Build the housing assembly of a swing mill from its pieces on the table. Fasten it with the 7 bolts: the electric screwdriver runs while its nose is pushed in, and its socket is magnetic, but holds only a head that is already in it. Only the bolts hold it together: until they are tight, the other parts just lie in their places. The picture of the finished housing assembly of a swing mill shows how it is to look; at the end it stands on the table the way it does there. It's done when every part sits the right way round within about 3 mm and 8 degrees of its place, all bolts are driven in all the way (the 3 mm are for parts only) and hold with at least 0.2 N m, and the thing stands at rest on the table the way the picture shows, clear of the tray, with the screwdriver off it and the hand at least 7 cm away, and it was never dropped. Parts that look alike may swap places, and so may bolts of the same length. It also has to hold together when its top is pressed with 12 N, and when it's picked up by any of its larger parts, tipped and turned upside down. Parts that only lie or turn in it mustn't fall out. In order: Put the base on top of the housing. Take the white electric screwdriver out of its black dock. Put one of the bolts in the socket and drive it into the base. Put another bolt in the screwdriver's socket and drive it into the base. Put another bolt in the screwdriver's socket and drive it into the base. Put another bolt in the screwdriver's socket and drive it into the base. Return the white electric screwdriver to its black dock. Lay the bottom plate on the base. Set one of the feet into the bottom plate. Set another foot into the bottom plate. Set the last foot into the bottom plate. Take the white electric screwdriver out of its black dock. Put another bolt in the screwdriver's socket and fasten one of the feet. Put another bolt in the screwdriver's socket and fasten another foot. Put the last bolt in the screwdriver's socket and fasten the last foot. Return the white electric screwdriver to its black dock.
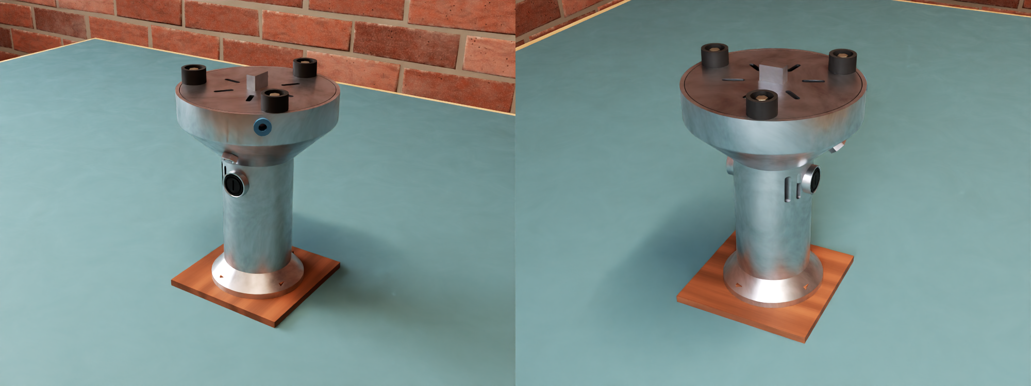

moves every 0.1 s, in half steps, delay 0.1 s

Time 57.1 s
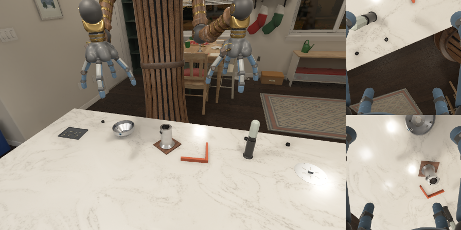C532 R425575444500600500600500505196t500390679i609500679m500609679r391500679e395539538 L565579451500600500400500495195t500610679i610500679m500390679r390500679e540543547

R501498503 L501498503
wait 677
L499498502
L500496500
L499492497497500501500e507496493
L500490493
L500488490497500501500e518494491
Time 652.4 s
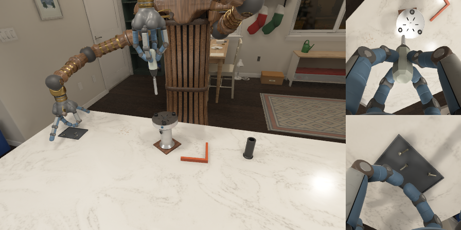C532 R342653477500600500405500530009t500486663i646500658m500514662r354500657e350572581 L474547448501600500599499483027t500522678i524500678m500476679r477500678e576502463

L411466526499502502500
L413466527e400486521
L414468526499502502500
L426470522
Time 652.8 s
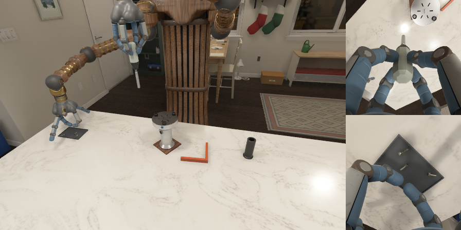C532 R342653477500600500405500530009t500486663i646500658m500514662r354500657e350572581 L453541453501600501598499482027t500522678i524500678m500476679r477500678e555499466

L441476518499502502500e428490523
L462482513
L479486510
L494492505
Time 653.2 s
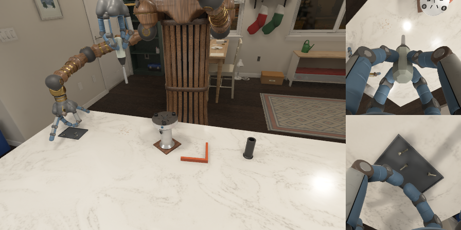C532 R342653477500600500405500530009t500486663i646500658m500514662r354500657e350572581 L441536456501600501598500481027t500522678i524500678m500476679r477500678e541496471

Lm501533478
hold
hold
L503496502m500533478
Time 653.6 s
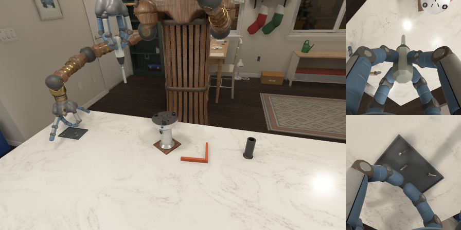C532 R342653477500600500405500530009t500486663i646500658m500514662r354500657e350572581 L440536457500600500598500481027t500522678i524500678m500476679r477500678e539496472

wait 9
Lr530501480
hold
hold
hold
hold
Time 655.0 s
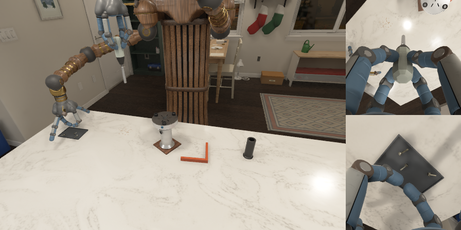C532 R342653477500600500405500530009t500486663i646500658m500514662r354500657e350572581 L440536457500600500598500481027t500523679i524500678m500476679r477500678e539496472

hold
hold
hold
hold
hold
hold
hold
hold
hold
hold
hold
hold
hold
Lr530500481
hold
hold
hold
hold
hold
Lr530501481
hold
hold
hold
hold
hold
hold
hold
Li469501480
Lm500534477
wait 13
Li469500479
hold
hold
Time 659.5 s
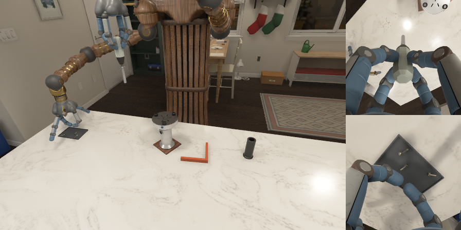C532 R342653477500600500405500530009t500486663i646500658m500514662r354500657e350572581 L440536457500600500598500481027t500523679i524500678m500476678r477500678e539496472

hold
hold
Li469501480
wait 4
Lt501477486
Lt501477486
Lt501477486
Lt501477486r529500481
Lt501477486
Lt501477486
Lt501477486
Lt501477486
Lt501477486
Lt501477486
Lt501477486
Lt501477486
Lt501477486
Lt501477486
Lt501477486
R502504501 Lt501477486
R501518503500502500500 Lt501477486
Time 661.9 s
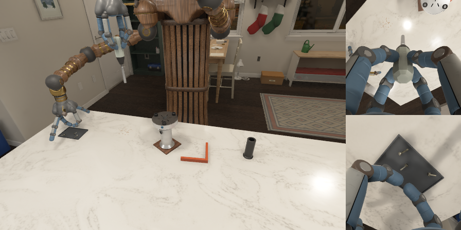C532 R342653477500600500405500530009t500486663i646500658m500514662r354500657e350572581 L440536457500600500598500481027t500523679i524500678m500476678r477500678e539496472

R503534502 Lt501477486
R505544503 Lt501477486
R503544502499502502500 Lt501477486
R503538502 Lt501477486
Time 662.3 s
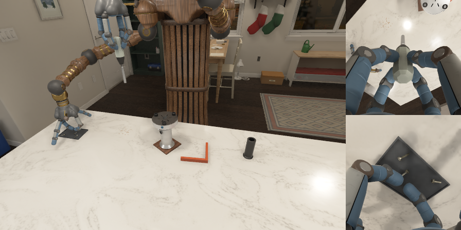C532 R342662477501600500405500531009t500486663i646500658m500514662r354500657e351576581 L440536457500600500598500481027t500523679i524500678m500476678r477500678e539496472

R502526504e504510491 Lt501477486
R503516502 Lt501477486
R502506501 Lt501477486
Lt501477486
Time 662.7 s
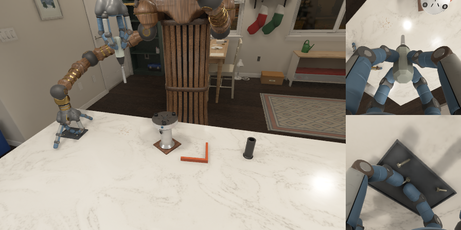C532 R342667478500600500405500532008t500487662i646500658m500514662r354500657e352579581 L440536457500600500598500481027t500523679i524500678m500476678r477500678e539496472

Rt500499501 Lt501477486
Rt500502501m500498501 Lt501477486
Rt500504501m500496501 Lt501477486
Rt500504501 Lt501477486
Rt500504501m500496501 Lt501477486
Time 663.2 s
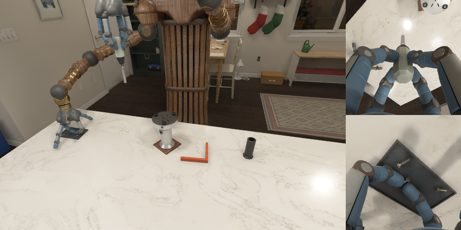C532 R342667478500600500405500532003t500489662i646500658m500512662r354500657e352579581 L440536457500600500598500481027t500523679i524500678m500476678r477500678e539496472

Rt500503501m500496501 Lt501477486
Rt500501499i499500501m500498498r501500501 Lt501477486
Rt500502497i495500505m500496496r504500504 Lt501477486
Ri492500506r506500505 Lt501477486m501534477
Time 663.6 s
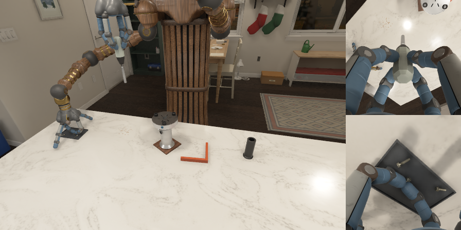C532 R342667478500600500405500532000t500492663i646500658m500509663r354500657e352579581 L440536457500600500598500481027t500523679i524500678m500476678r477500678e539496472

Rt500503498i493500506m500495497r507500506 Lt501477486
Rt500503499i495500504r508500506 Lt501477486
Ri494500504r507500506 Lt501477486
Ri496500503r507500505 Lt501477486
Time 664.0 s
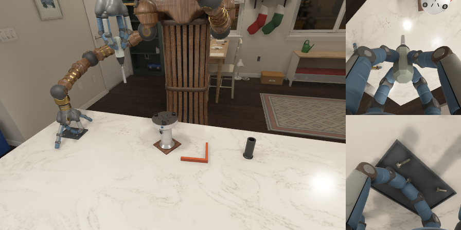C532 R342667478500600500405500532000t500492662i638500664m500509662r362500664e352579581 L440536457500600500598500481027t500523679i524500678m500476678r477500678e539496472

Ri495500503r506500504 Lt501477486
Rt500502499i494500504m501497499r502500502 Lt501477486
R502498501i496500503r504500502 Lt501477486
R503496502r503500502 Lt501477486
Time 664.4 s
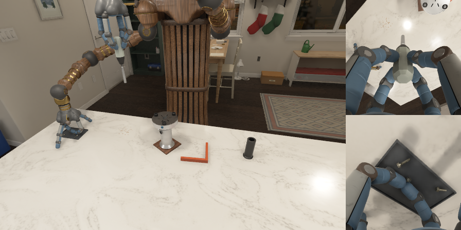C532 R342667478500600500405500532000t500492662i634500667m500509662r365500666e352579581 L440536457500600500598500481027t500523679i524500678m500476678r477500678e539496472

R503494502r502500501 Lt501477486
R503494502i499500501m500497498r503500502 Lt501477486
R503492502 Lt501477486
Ri501500499 Lt501477486
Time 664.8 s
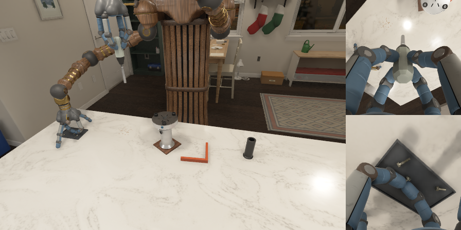C532 R342666478500600500405500532000t500492662i632500669m500509663r367500667e352579581 L440536457500600500598500481027t500523679i524500678m500476678r477500678e539496472

Ri502500498 Lt501477486
Lt501477486
Ri499500500 Lt501477486
Lt501477486
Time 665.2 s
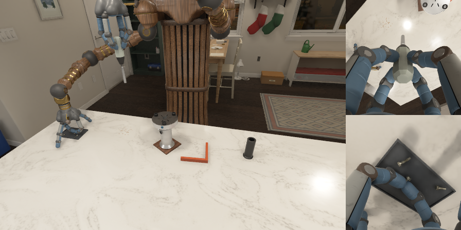C532 R342666478500600500405500532000t500492662i634500667m500509663r369500669e352579581 L440536457500600500598500481027t500523679i524500678m500476678r477500678e539496472

Lt501477486
Rm499497498 Lt501477486
Lt501477486
Lt501477486
Lt501477486
Lt501477486i470500480
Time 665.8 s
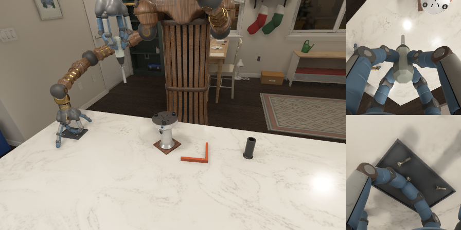C532 R342666478500600500405500532000t500492662i632500668m500509663r369500669e352579581 L440536457500600500598500481027t500523679i524500678m500476678r477500678e539496472

Lt501477486
Lt501477486
Lt501477486
Lt501477486
Lt501477486
Lt501477486m500534477
R502496501 Lt501477486
R502486501t500501499 Lt501477486
R503474499 Lt501477486i470501481
R507456500500498500500 Lt501477486
R514442500500494500500e492472494 Lt501477486
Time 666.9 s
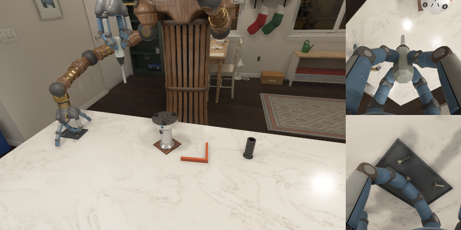C532 R343662477500600500405500532000t500492662i632500668m500508663r369500669e351578581 L440536457500600500598500481027t500523679i524500678m500476678r477500678e539496472

R529426500499486497500 Lt501477486
R549412500498480496500 Lt501477486
R553412500492476490500e490472510 Lt501477486
R552420499488474482500 Lt501477486
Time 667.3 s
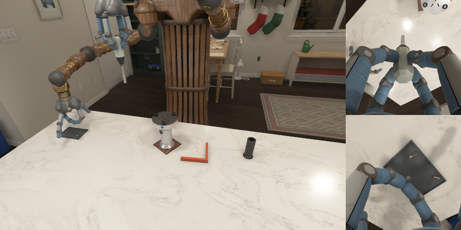C532 R350646477502600498402502520000t500492662i632500668m500508663r369500669e349571583 L440536457500600500598500481027t500523679i524500678m500476678r477500678e539496472

R546430497484476477500 Lt501477486
R545438495482478473500 Lt501477486
R545446495481480475500 Lt501477486r529501482
R543450498480480476500e505520518 Lt501477486
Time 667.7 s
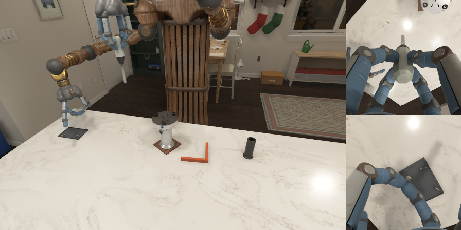C532 R360631476519597487402520501000t500492662i632500668m500508663r369500669e349570588 L440536457500600500598500481027t500523679i524500678m500476678r477500678e539496472

R543450498478480475500 Lt501477486
R542450500477480474500 Lt501476486
R541454497475482476500 Lt501476486
R541460497474482477500 Lt501476486
